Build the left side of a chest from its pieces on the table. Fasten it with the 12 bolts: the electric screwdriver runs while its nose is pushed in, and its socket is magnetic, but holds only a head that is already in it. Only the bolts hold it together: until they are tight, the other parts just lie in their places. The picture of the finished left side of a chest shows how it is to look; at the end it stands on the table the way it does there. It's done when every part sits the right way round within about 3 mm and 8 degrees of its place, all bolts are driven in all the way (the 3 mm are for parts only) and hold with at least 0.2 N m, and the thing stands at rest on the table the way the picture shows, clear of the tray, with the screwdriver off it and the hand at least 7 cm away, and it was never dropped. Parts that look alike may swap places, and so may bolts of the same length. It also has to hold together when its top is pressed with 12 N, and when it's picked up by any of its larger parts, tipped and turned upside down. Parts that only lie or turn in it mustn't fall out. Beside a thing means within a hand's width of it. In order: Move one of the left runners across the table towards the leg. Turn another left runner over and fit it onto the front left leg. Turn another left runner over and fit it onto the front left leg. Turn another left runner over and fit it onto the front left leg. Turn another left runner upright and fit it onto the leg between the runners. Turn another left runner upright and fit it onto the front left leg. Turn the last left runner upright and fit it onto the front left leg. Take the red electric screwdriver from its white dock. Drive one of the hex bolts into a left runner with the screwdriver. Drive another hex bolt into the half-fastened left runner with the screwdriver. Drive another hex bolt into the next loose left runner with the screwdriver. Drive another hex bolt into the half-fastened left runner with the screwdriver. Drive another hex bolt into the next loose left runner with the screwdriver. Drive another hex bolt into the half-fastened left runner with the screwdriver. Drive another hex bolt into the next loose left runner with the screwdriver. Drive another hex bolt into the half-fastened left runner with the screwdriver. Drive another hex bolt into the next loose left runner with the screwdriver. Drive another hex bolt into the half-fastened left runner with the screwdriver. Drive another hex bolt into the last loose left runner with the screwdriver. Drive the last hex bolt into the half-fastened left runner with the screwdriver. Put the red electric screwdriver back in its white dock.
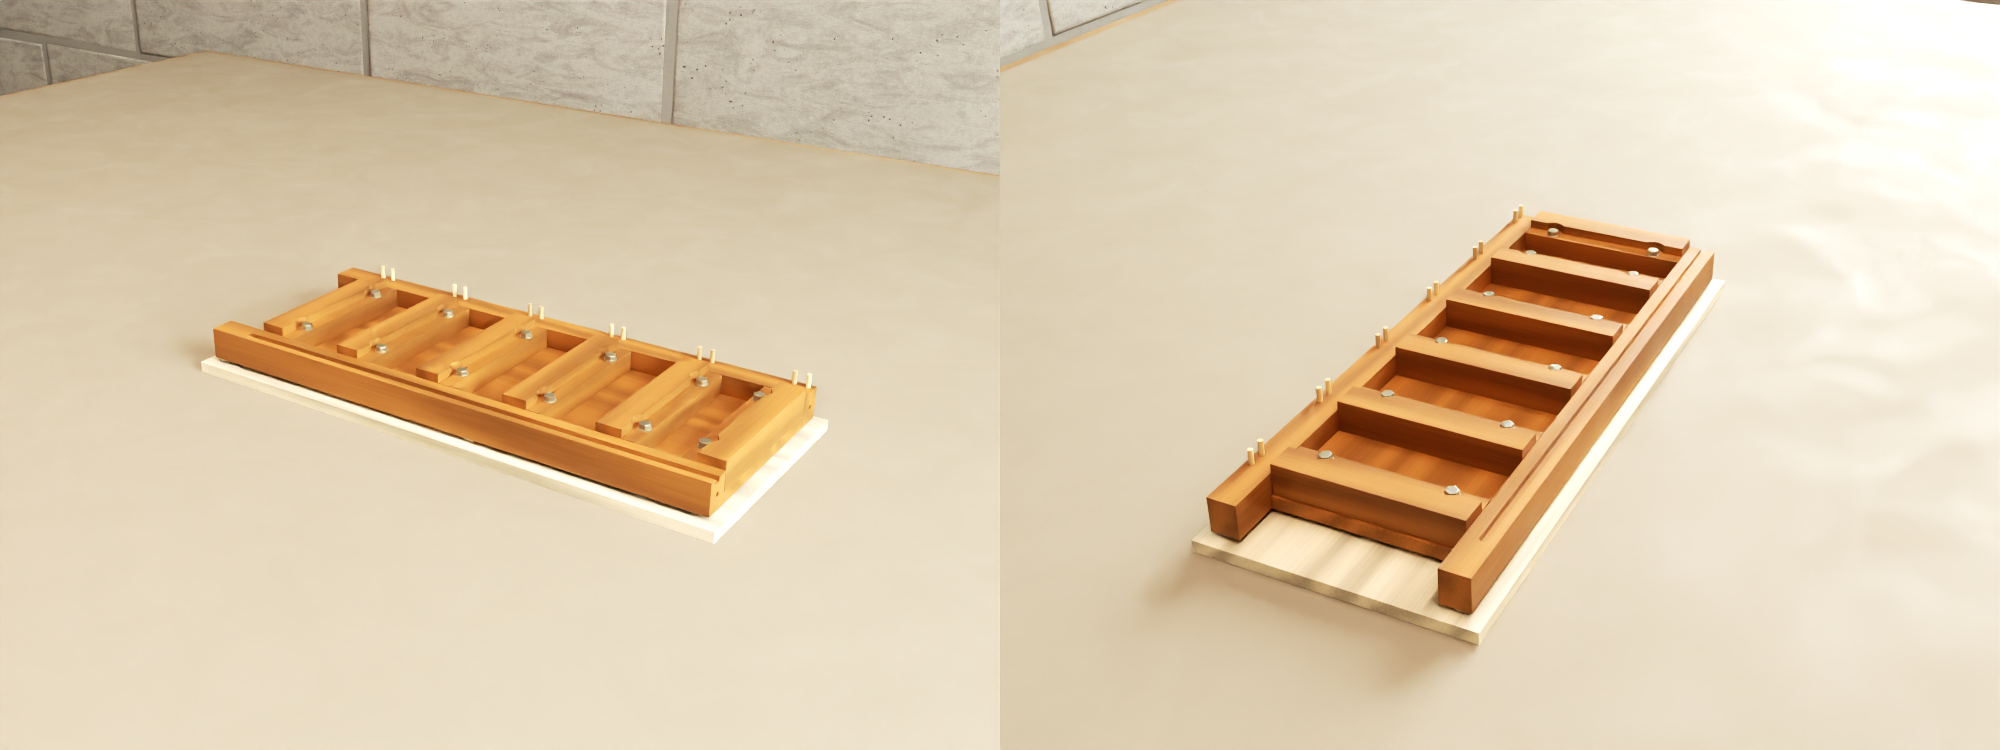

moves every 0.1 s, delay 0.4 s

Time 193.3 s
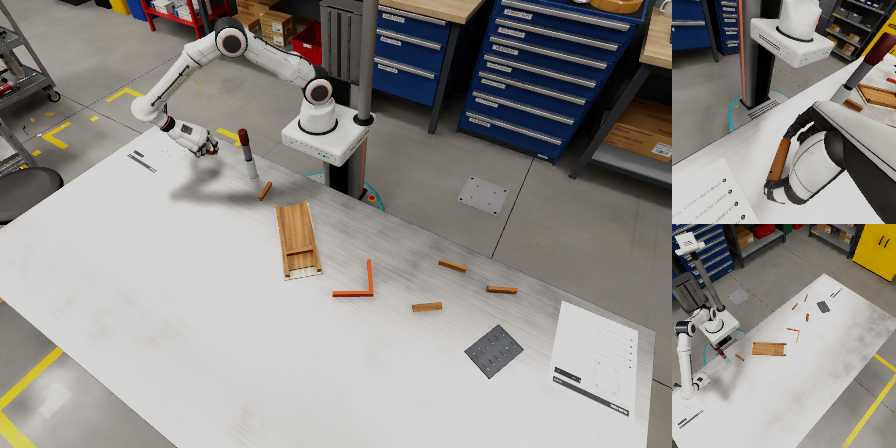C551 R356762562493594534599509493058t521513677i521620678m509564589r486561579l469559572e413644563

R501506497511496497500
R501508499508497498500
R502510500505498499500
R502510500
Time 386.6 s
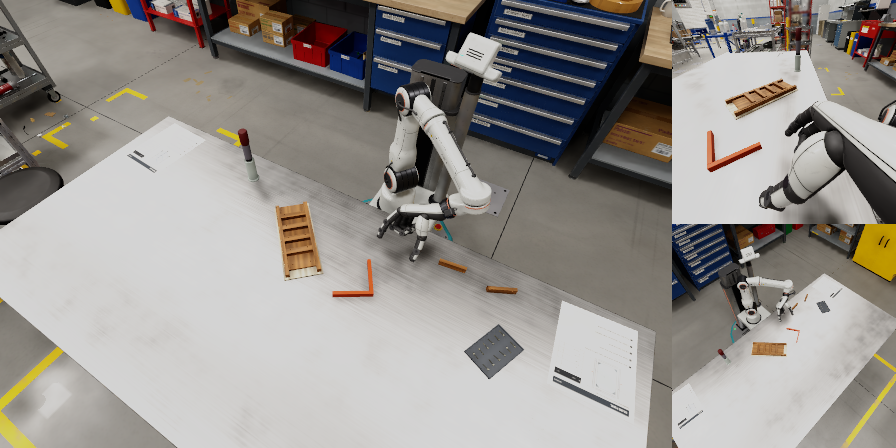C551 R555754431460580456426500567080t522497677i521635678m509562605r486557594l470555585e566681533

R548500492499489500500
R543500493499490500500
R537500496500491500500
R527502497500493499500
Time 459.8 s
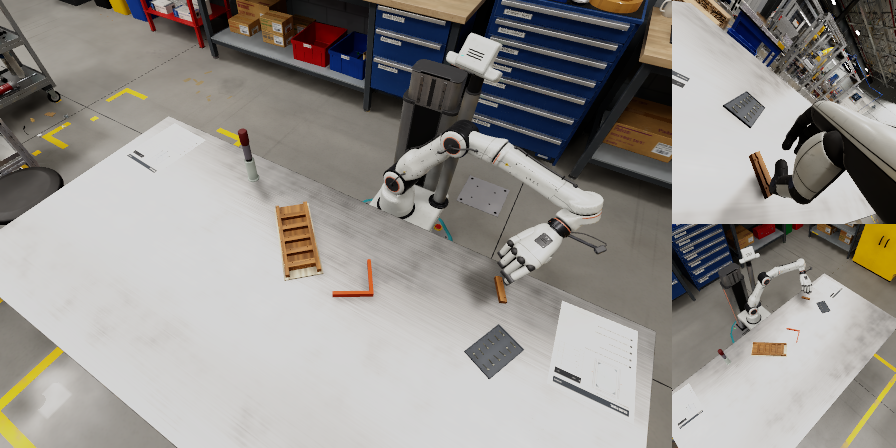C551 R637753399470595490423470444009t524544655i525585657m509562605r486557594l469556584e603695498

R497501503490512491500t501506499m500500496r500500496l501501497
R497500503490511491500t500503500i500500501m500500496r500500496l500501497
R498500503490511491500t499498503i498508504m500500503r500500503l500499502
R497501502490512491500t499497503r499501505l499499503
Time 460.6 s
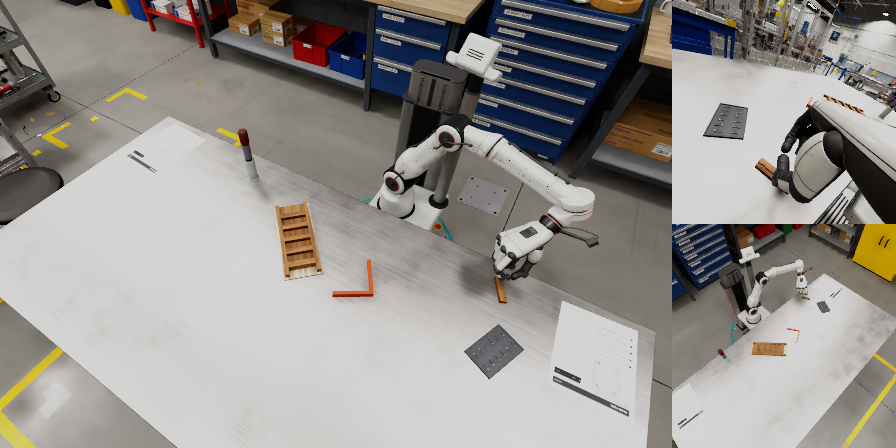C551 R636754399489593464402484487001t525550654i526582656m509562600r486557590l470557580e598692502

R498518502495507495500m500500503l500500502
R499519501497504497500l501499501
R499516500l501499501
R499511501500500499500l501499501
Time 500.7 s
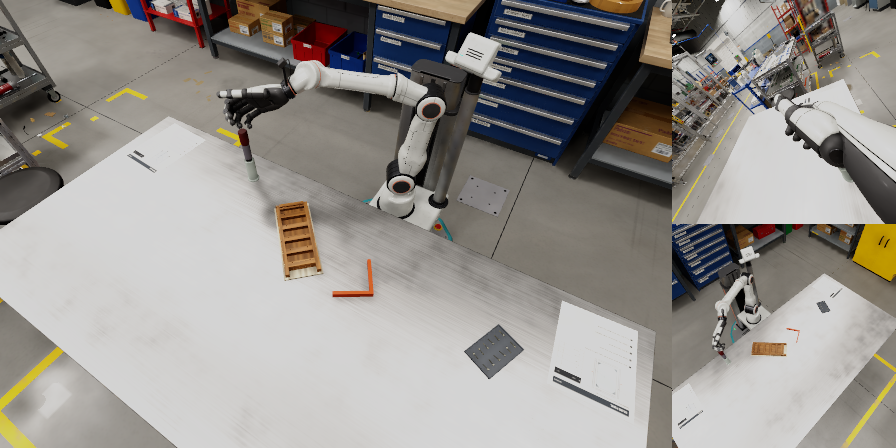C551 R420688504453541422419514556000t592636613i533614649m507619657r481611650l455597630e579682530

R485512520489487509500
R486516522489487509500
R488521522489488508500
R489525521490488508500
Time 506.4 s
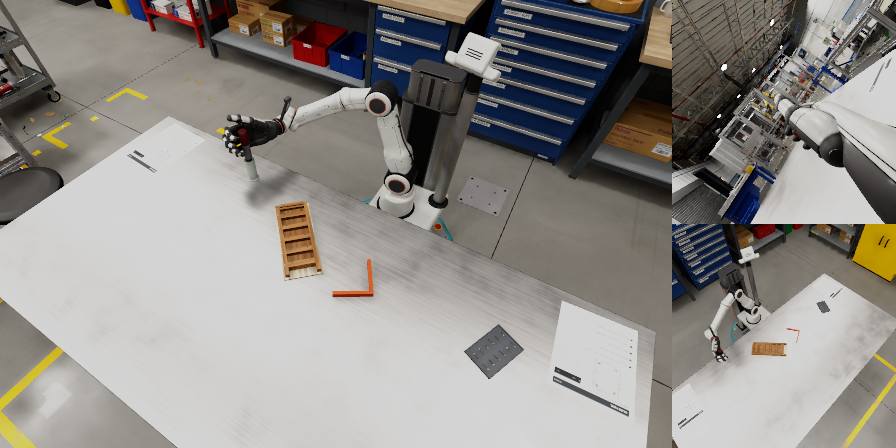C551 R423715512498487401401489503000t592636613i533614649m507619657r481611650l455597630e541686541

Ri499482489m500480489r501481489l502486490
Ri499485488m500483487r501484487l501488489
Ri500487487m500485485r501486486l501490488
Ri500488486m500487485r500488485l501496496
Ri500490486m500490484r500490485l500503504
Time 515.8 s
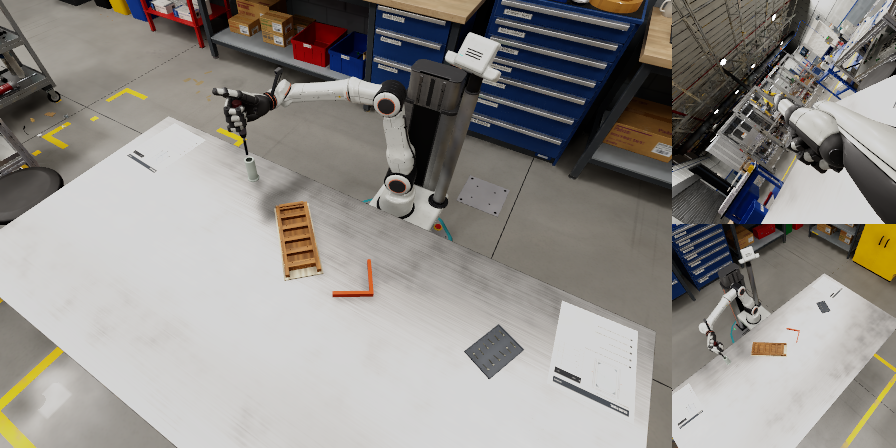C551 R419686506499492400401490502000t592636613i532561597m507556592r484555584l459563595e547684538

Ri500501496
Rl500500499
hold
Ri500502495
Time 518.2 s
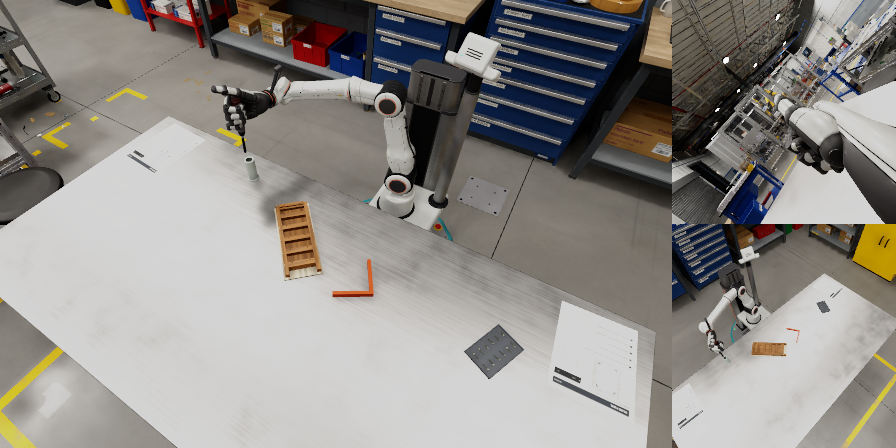C551 R420683503500495400401486500000t592636613i532559596m507555591r483554582l459562593e548684537

R509510460511495514500
R509512460511495514500
R509513460511495514500l500500499
R508515462512495514500
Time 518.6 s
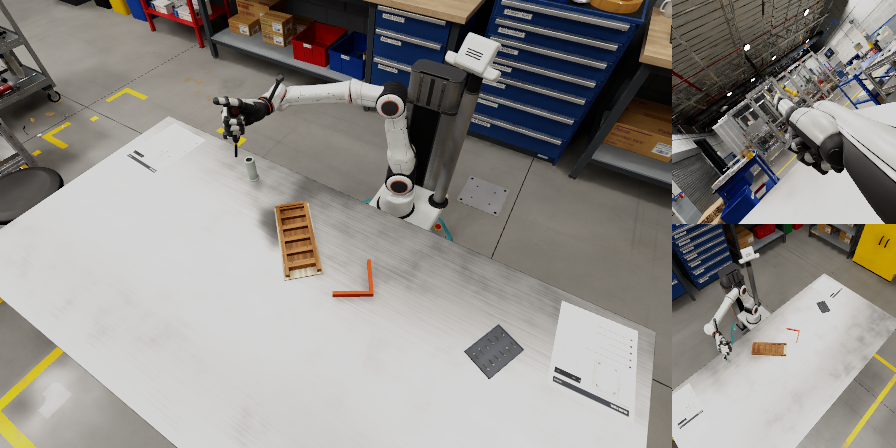C551 R424685485507510401405470490000t592636613i532559596m507555591r483553581l459562593e549683535

R507516464512495513500r500501497
R507516464511495514500
R505515466511495514500i500502495
R503516467511495514500
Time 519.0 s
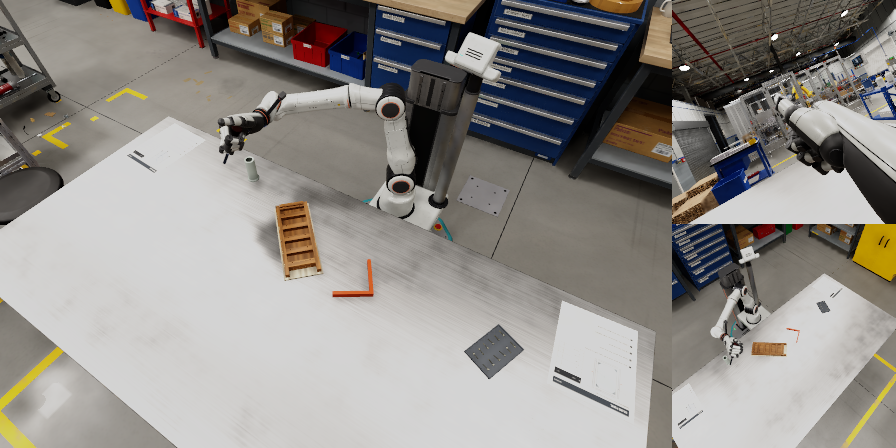C551 R428692468511527404414454477000t592636613i532559596m507555591r483553581l459562593e547684532

R501518469511495514500
R499519470511495514500
R497520471511495514500
R497520471511495514500
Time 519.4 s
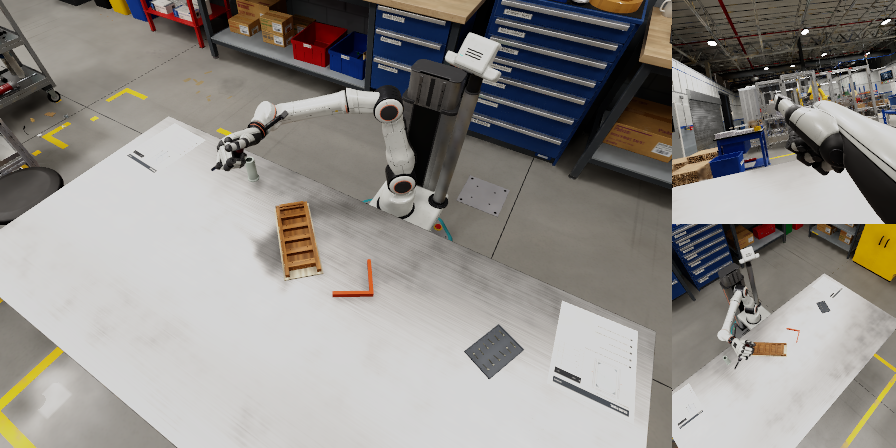C551 R430701452512545411428443462000t592636613i532559596m507555591r483553580l459562593e544684530

R496520473511495514500m500502495
R495520475511495514500
R493520476511496514500r500501497
R491520476510496514500l500500499
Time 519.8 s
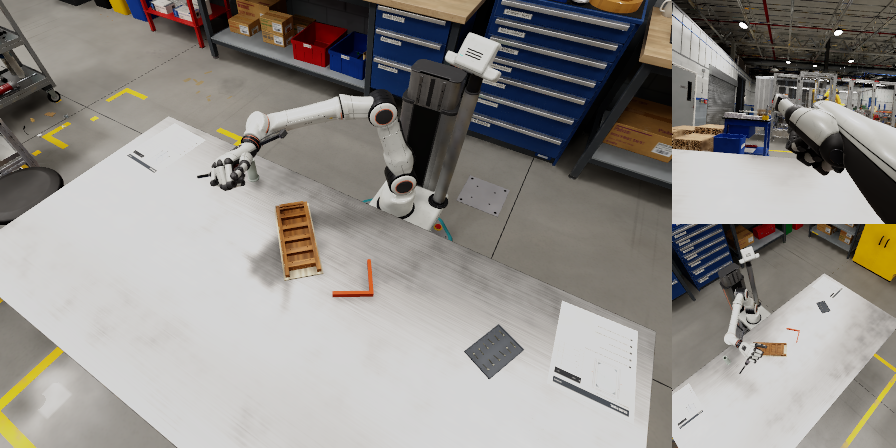C551 R429711439508560421444437446000t592636613i531559595m507555591r483553580l459562593e538686526

R491518480509496513500
R492516485508496511500
R495510490506497509500
R496506494505499507500
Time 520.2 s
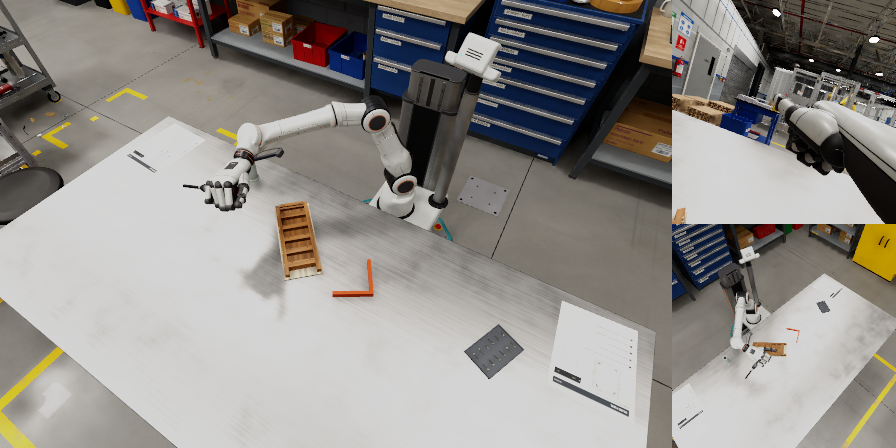C551 R426722428501573432461438432000t592636613i531559595m507555590r483553580l459562593e532689522

R498502496503499505500
R499501497502499503500
R500500499
hold
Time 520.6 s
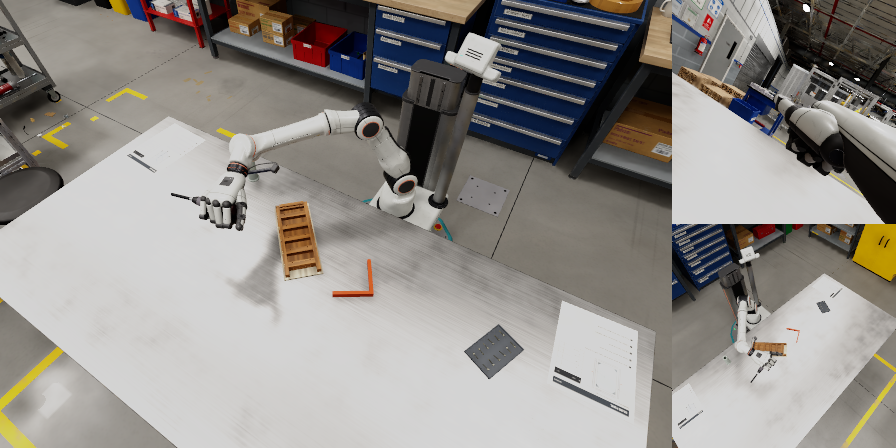C551 R421730421493580441476441423000t592636613i531559595m507555590r483553579l459561593e526693517

hold
hold
hold
hold
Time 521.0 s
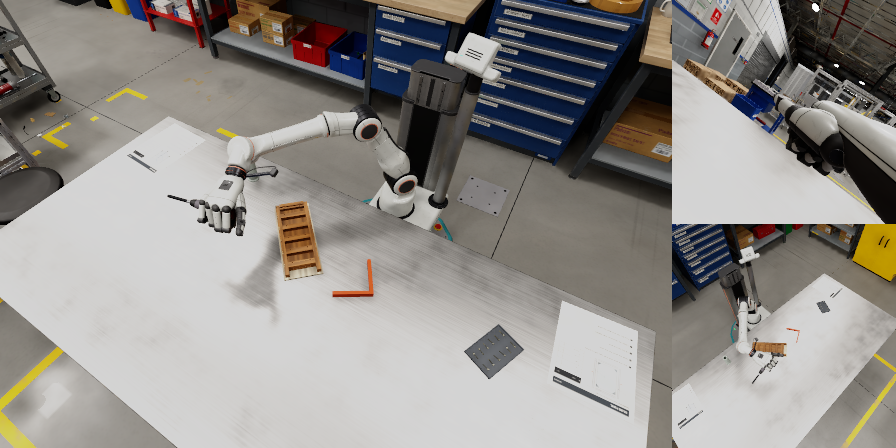C551 R420732419491582443479443421000t592636613i531559595m507555590r483553579l459561593e525693516

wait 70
B500504500
B500513500
B501525500
B501537501
B501547501
B501554500
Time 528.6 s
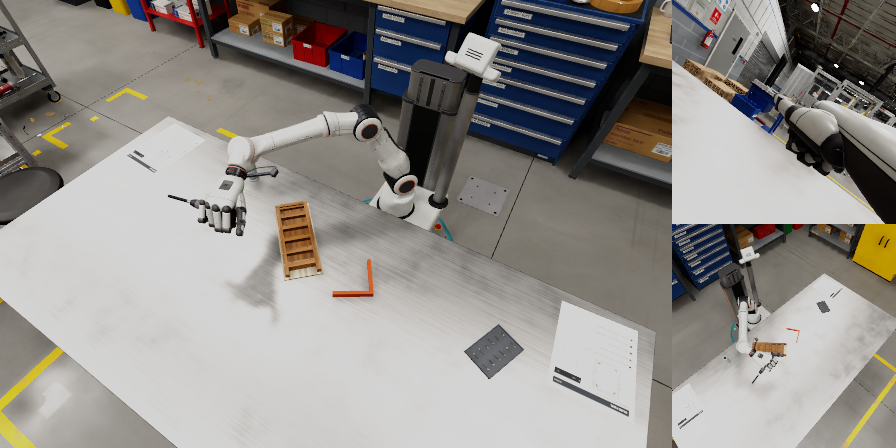C551 R420732419491582443479443421000t592636613i531559595m507555590r483553579l459561593e526693516

B501560500
B501564501
B501564501
B501562501
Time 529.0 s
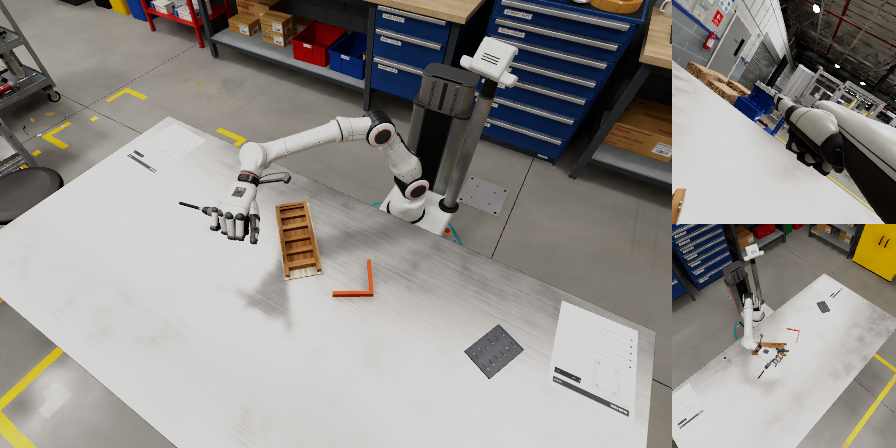C551 R434732411491582443479443421000t592636613i531559595m507555590r483553579l459561593e539693508

B501559501
B501554501
B501546500
R500498501500500501500 B501535500
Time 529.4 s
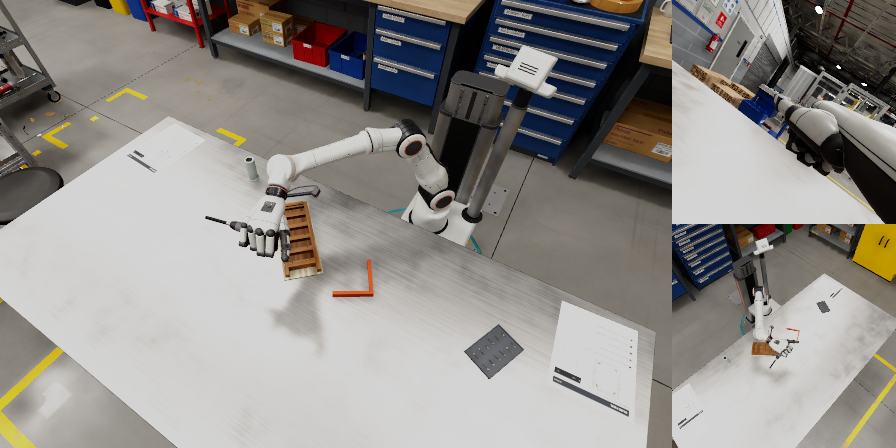C551 R458731396491582443479443421000t592636613i531559595m507555590r483553579l459561593e562693494

B501524500
B500513500
hold
hold
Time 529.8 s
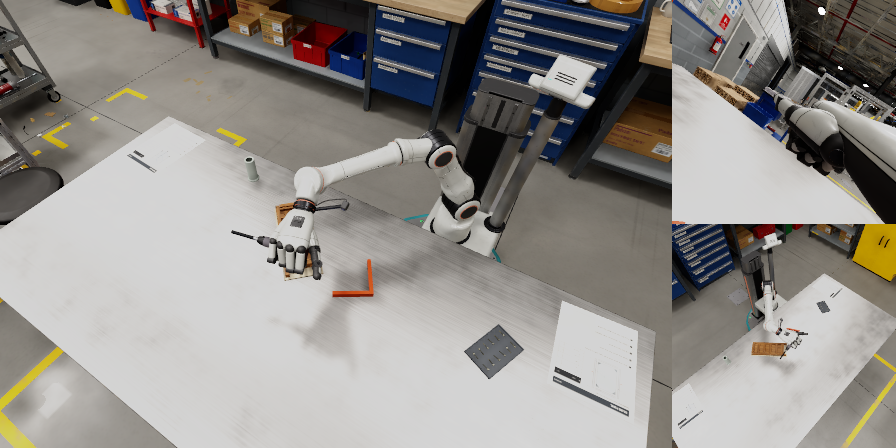C551 R478731383491582443480443421000t592636613i531559595m507555590r483553579l459561593e583693482

hold
hold
hold
hold
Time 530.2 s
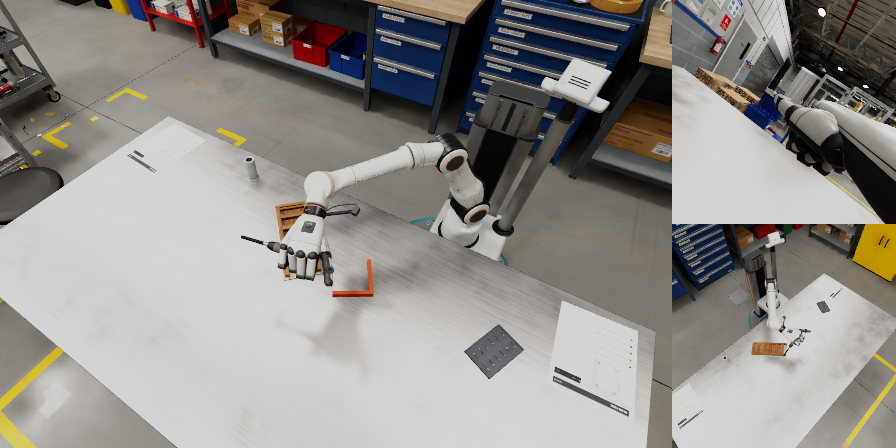C551 R484731380490582443480442421000t592636613i531559595m507555590r483553579l459561593e589693478

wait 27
R506499499501500500500
R514499497502501499500
R525500493503501498500
R536501489505501496500
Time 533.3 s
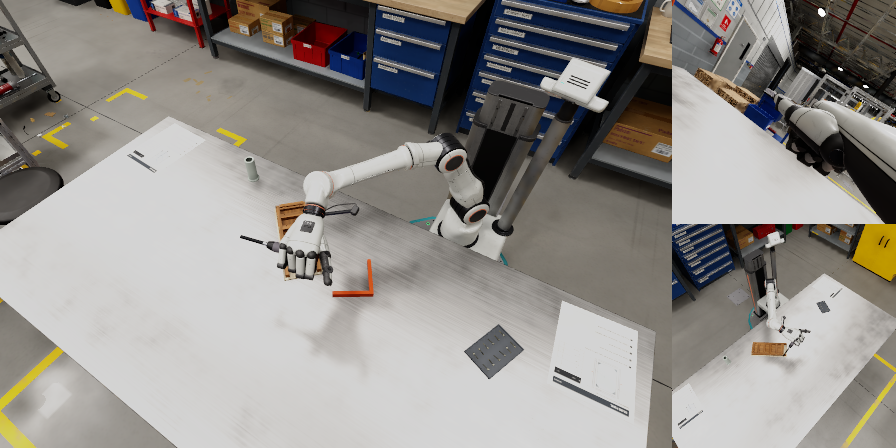C551 R484732380490582443480442421000t592636613i531559595m507555590r483553579l459561593e588693478

R545503487506502495500
R549502486506502495500
R550502486506502495500
R550504486506502494500
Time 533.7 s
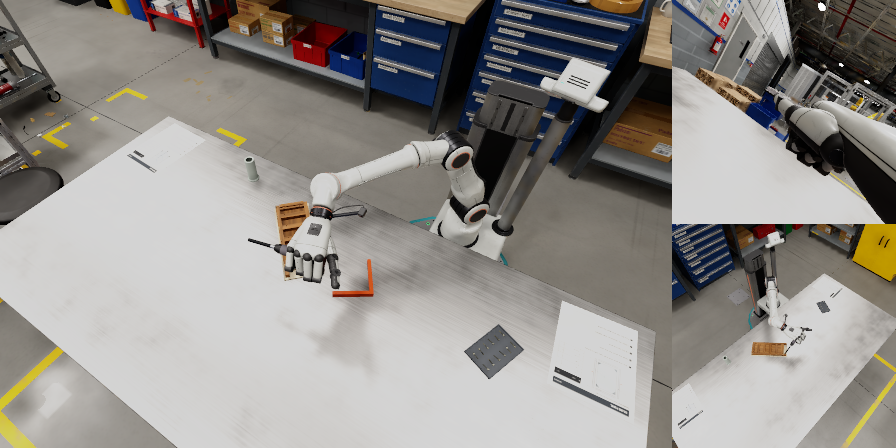C551 R491732378493583445477445420000t592636613i531559595m507555590r483553579l459561593e592691479

R550504486506502494500
R551504485506501494500i500502496
R551504485506501494500
R549504486506502494500
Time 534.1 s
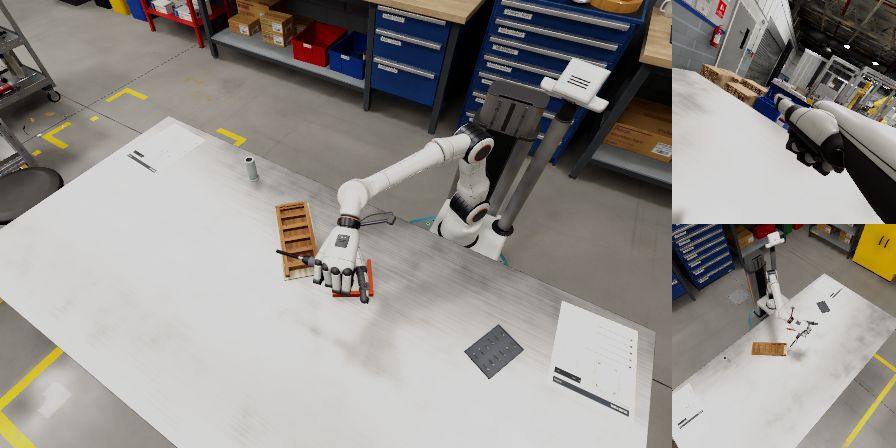C551 R513735371499587451469454417000t592636613i531559595m507555590r483553579l459561593e607686480

R549503486506502494500
R551503485506501494500
R550504485506501494500
R550505484506501494500
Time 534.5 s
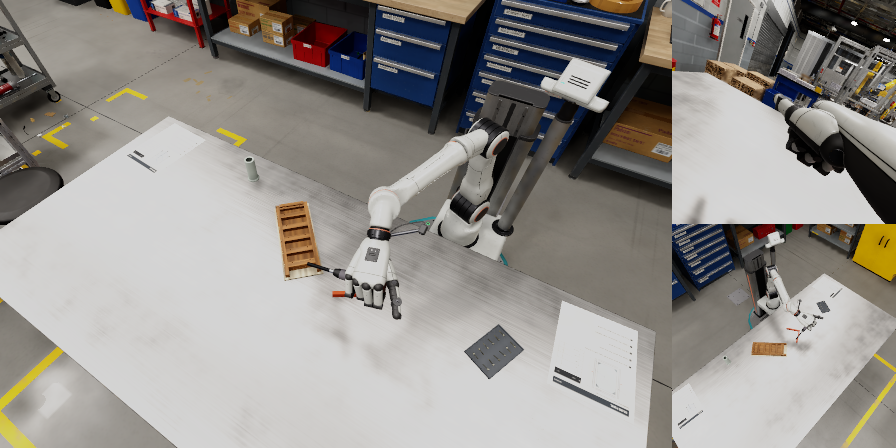C551 R535738365507591458461464415000t592636613i531559595m507555590r483553579l459561593e618683484

R549505483505502494500
R549505484505502494500
R549504484506502494500
R548503483506502494500
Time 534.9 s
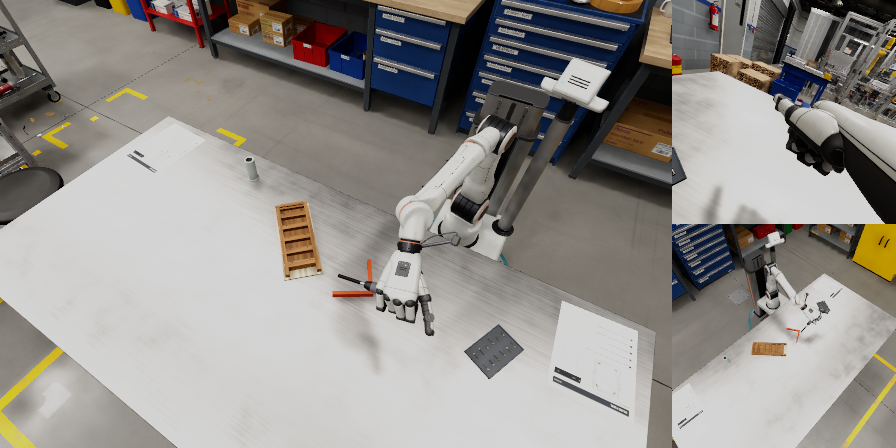C551 R558741358516593465456475414000t592636613i531559595m507555590r483553579l459561593e625682487

R547504483505501493500
R548506482505501493500
R546506482505502494500
R547506482506502494500
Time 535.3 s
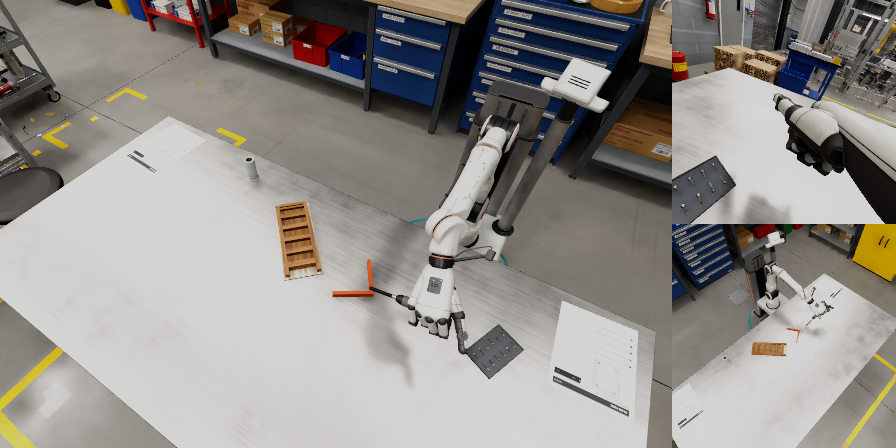C551 R580743350524593472450487414000t592636613i531559595m507555590r483553579l459561593e627682487

R547505483505502493500
R549505483505502493500
R549506484505502494500
R548507484505502494500
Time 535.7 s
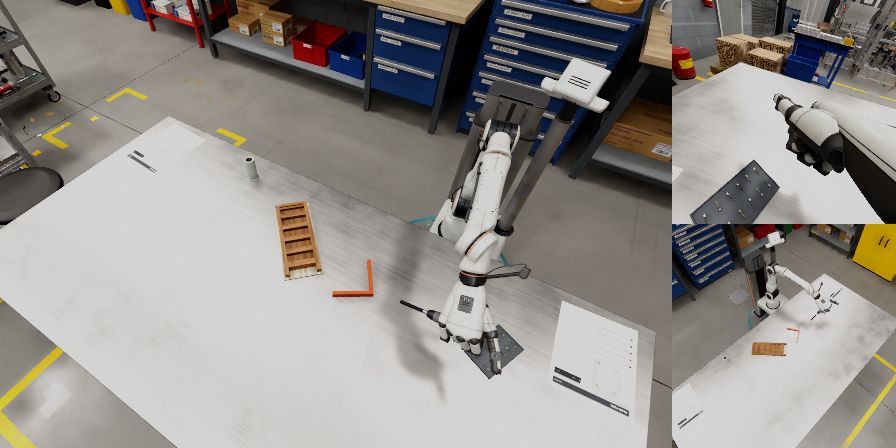C551 R604747341534592479447501415000t592636613i531559595m507555590r483553579l459561593e627682482

R548507483505502493500
R547507483505502493500
R548507483505502494500
R548508482505502494500
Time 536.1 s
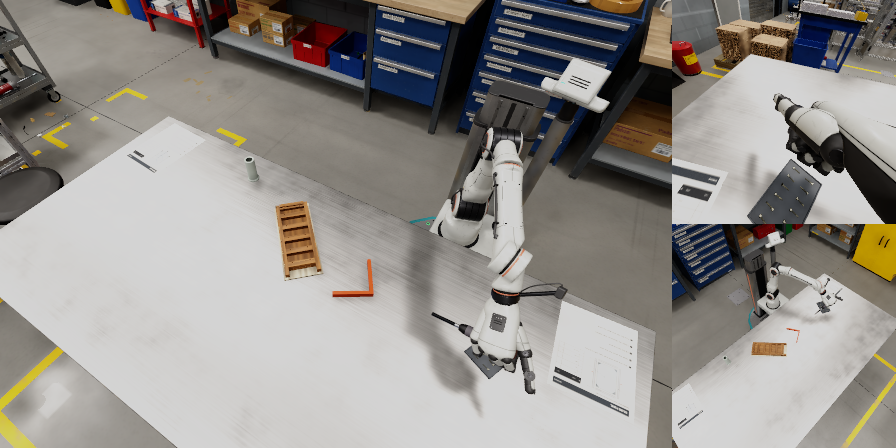C551 R624750334542589484444512418000t592636613i531559595m507555590r483553579l459561593e627683476

R545508483505502493500
R541508485505502494500
R534509487504501495500
R526511490502501496500
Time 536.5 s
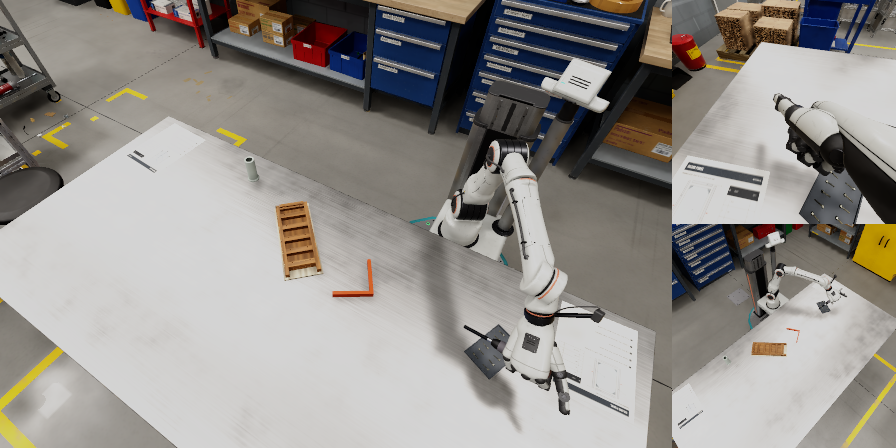C551 R646753326551585490444524421000t592636613i531559595m507555590r483553579l459561593e629686466

R516513493501501497500
R508513496
R503511499500500500500
R501507501
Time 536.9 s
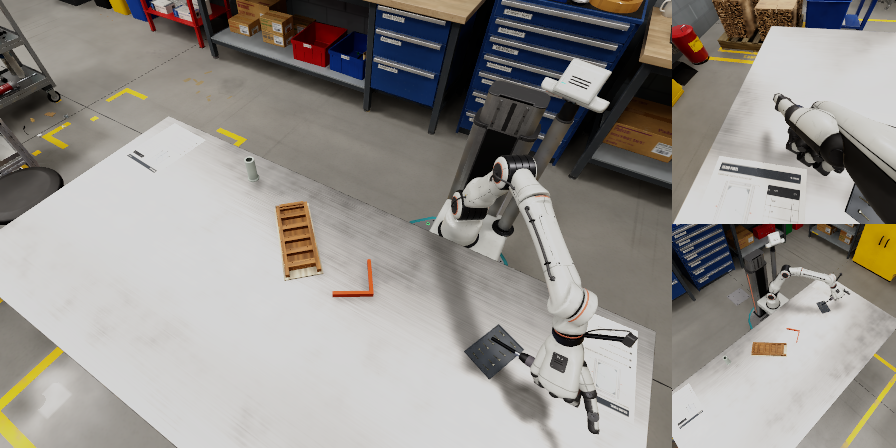C551 R663758319558581494444535425000t592636613i531559595m507555590r483553579l459561593e633690454

R499503502
R499500502
hold
hold
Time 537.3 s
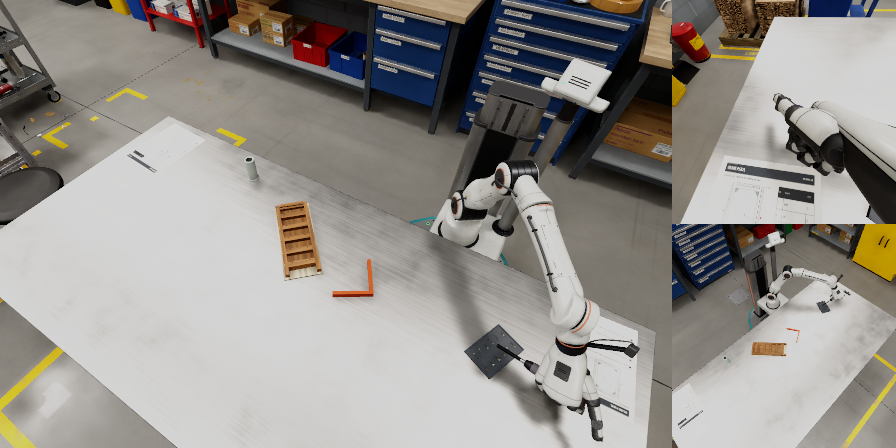C551 R667764317561579495445537425000t592636613i531559595m507555590r483553579l459561593e634692450

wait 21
R499498502
R498499503
R497499504
R497499504
R497498504
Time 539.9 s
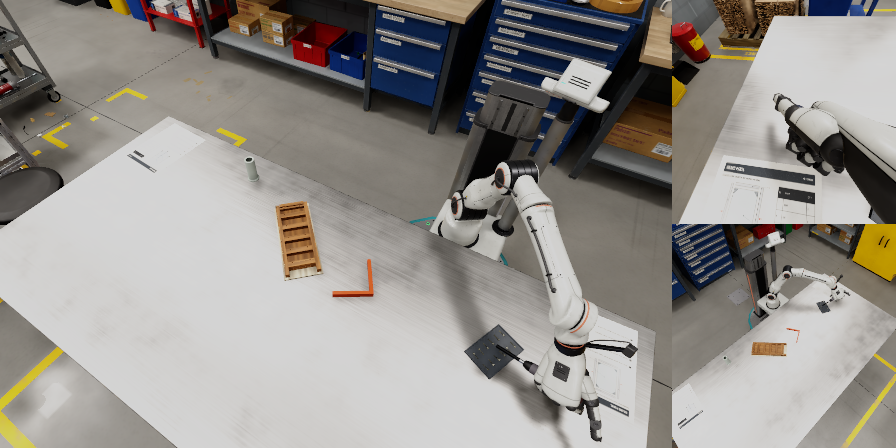C551 R667765317561579494445537425000t592636613i531559595m507555590r483553579l459561593e634692451

R497498504
R498498503
R498499503
R498499503
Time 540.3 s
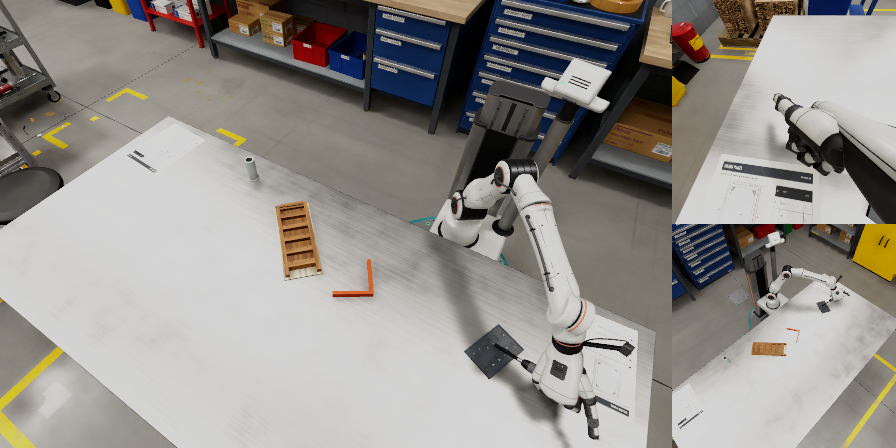C551 R666765318561579494445537425000t592636613i531559595m507555590r483553579l459561593e633692451

R498498503
R498498503
hold
R499499502
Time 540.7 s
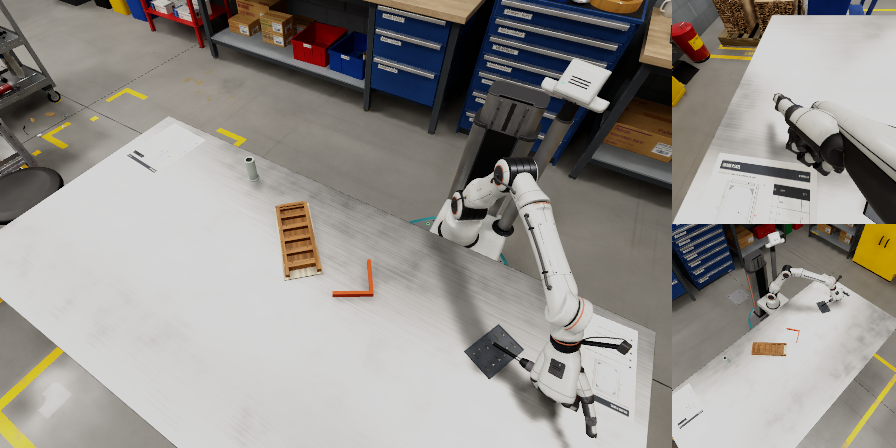C551 R666766319561579494445537425000t592636613i531559595m507555590r483553579l459561593e633691452

R499499503
R498499503
R498498503
R498498503
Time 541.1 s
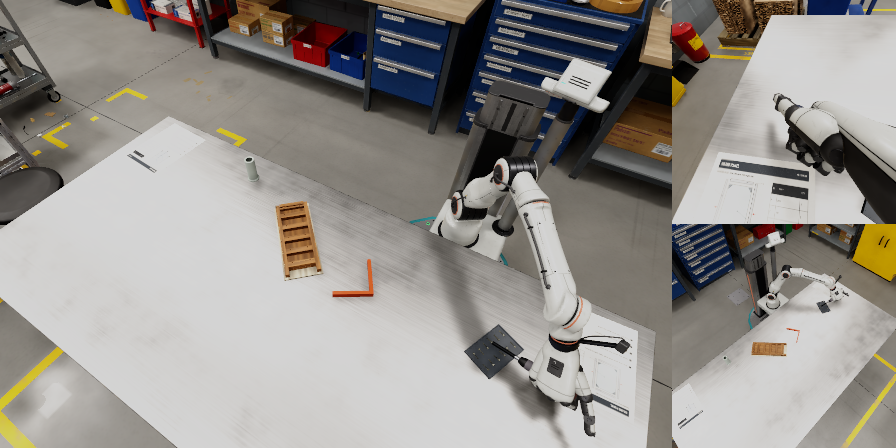C551 R665766319561579494445537425000t592636613i531559595m507555590r483553579l459561593e633691453

hold
R498497502
R498497502
R498498502
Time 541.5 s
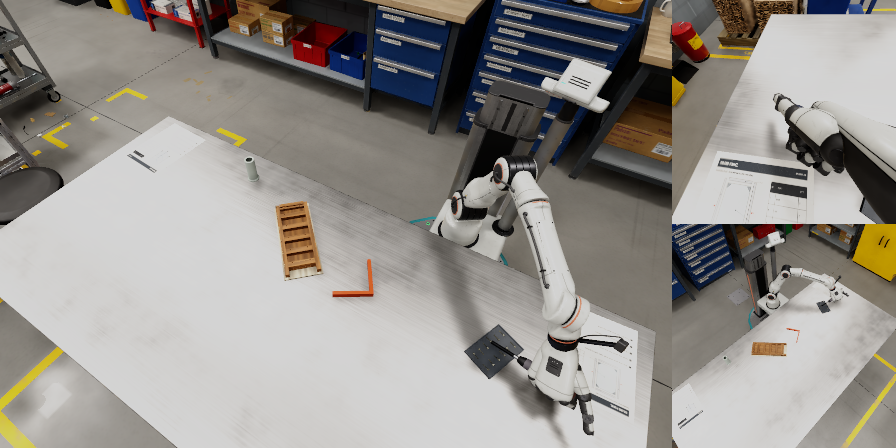C551 R665766320561579494445537425000t592636613i531559595m507555590r483553579l459561593e633691454

hold
R499497502
hold
R499496502
